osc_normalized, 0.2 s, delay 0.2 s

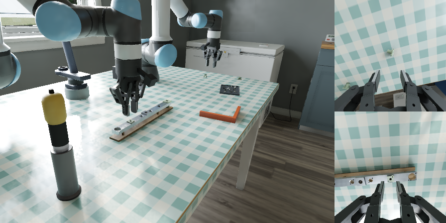R 402 -102 82, 0 0 -100, -6 -100 0, 27. L 316 734 85, 0 0 -100, -96 27 0, 46. Camera 843 -585 342, -49 78 -39, 84 54 3

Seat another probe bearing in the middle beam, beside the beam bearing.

[0.000, 0.000, 0.000, 0.000, 0.000, 0.000, 0.37, 0.001, -0.032, -0.009, -0.012, 0.031, -0.343, 0.09]
